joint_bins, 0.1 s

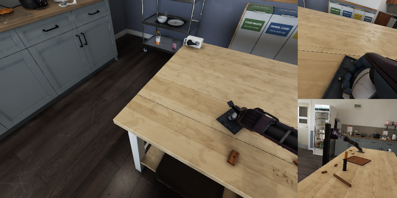R joints 69 47 -94 85 29 -50 117, 620 -236 761, 31 31 -90, 74 -67 2, 0, tips 15 32 90, 16 43 92, 5 36 59, -8 34 53, -18 33 48. Torso joints 587. Base. Head 16 47. Camera 127 20 1308, 65 19 -73, 28 -96 0

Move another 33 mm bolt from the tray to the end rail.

128 128 128 128 128 128 128 0 128 128 128 128 128 128 128 128 127 128 128 127 128 128 127 128 128 128 128 128 128
